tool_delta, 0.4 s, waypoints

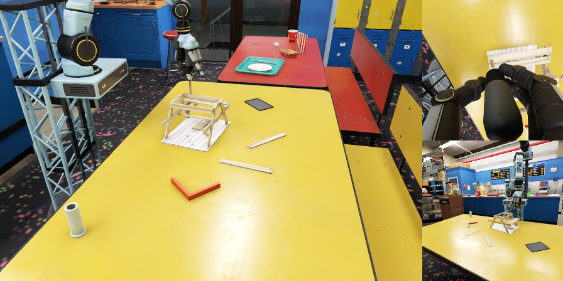R -118 479 1529, 5 100 -3, 84 -6 -54, 23, tips 0 -20 175, 30 19 177, 0 26 178, -30 107 171. Base. Camera 729, 0 49 87, 100 1 0

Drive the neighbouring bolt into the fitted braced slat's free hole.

R496501499500500500485t500525488i500482493m500479493r500500500
